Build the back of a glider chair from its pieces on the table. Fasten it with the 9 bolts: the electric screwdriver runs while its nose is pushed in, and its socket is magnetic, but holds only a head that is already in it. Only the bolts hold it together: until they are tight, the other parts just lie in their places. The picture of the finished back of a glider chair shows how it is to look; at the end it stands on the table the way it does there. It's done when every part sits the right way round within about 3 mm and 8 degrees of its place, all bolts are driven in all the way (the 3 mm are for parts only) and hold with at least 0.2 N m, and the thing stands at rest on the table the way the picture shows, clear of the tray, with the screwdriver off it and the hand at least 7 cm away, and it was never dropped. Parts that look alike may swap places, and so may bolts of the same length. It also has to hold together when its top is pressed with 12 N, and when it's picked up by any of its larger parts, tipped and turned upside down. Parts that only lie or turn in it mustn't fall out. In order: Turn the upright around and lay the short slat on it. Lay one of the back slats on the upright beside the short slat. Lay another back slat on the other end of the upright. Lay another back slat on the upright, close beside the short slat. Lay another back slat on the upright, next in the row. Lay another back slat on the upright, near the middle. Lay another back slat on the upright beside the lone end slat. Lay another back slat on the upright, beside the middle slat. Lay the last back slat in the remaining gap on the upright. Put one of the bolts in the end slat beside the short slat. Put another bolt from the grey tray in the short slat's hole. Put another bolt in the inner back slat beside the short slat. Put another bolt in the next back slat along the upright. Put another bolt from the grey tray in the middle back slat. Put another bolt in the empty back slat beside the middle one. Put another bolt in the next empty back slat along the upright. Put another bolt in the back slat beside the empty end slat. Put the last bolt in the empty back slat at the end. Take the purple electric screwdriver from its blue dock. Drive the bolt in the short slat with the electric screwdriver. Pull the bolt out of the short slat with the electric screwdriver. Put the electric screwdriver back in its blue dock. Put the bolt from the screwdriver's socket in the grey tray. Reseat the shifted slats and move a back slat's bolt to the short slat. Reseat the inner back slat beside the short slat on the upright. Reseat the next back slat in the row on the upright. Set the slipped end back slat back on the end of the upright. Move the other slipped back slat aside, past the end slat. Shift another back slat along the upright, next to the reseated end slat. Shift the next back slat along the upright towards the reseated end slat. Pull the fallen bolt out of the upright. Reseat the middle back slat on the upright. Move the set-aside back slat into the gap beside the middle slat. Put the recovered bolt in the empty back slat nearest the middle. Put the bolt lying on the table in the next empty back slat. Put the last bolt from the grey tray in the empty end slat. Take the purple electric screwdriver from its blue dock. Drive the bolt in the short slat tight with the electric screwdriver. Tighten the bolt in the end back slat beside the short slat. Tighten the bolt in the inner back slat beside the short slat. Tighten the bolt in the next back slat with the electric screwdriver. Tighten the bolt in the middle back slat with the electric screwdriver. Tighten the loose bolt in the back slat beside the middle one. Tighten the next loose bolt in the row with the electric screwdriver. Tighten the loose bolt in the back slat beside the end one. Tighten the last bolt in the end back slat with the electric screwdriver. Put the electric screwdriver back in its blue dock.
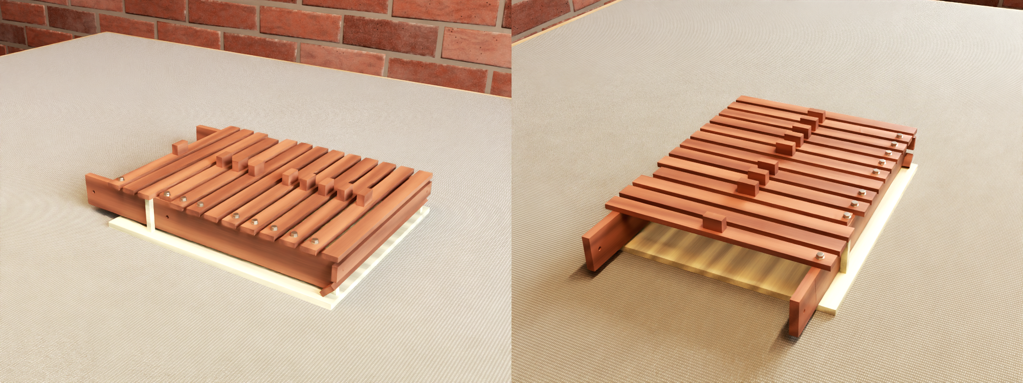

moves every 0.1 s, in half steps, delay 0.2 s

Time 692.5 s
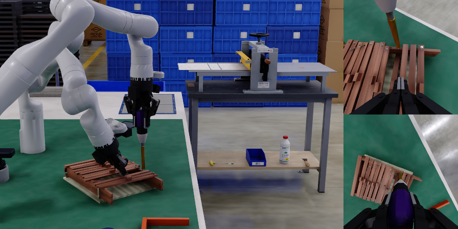C514 R474613673498600497584500446034e431518614 L459650657533584542568510427000e411543689

hold
hold
R500496502
R505496503499500504500
R506496503499500506500
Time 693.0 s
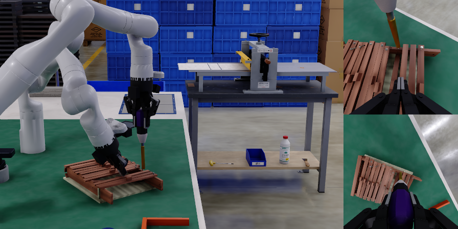C514 R474613673499600497584500446034e431518614 L459650657533584542568510427000e411543689

R505496503499500506500
R505496503499500506500
R507496505497500506500
hold
hold
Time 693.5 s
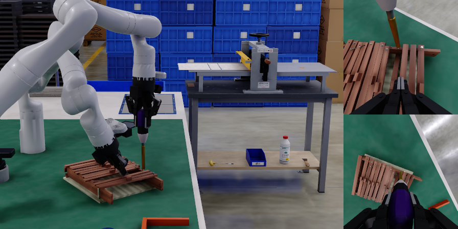C514 R475613674496600496584501446034e433520616 L459650657533584542568510427000e411543689

hold
hold
hold
hold
hold
hold
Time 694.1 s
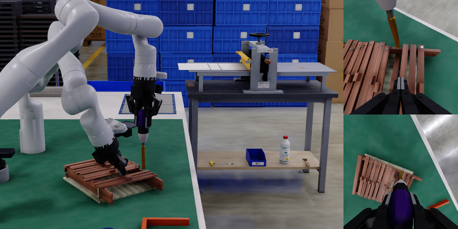C514 R475613674495600495584501446034e434521618 L459650657533584542568510427000e411543689

hold
hold
hold
hold
hold
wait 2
